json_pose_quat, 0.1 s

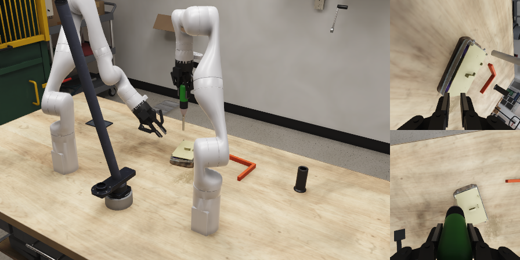R 472 29 272, 1 1 -100, -14 -99 -1, 36. L 369 82 113, 18 -66 -73, 55 -55 63, 16. Camera -912 -861 917, 77 46 -45, 52 -85 2
{"right": {"position": [0.472, 0.029, 0.272], "rotation": [0.006, -0.997, 0.070, -0.007], "gripper": 0.036}, "left": {"position": [0.369, 0.082, 0.113], "rotation": [0.366, 0.879, 0.303, -0.025], "gripper": 0.016}}

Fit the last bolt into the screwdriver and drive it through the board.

{"right": {"position": [0.472, 0.029, 0.274], "gripper": 0.026}, "left": {"position": [0.369, 0.091, 0.112], "rotation": [0.360, 0.892, 0.272, -0.011]}}
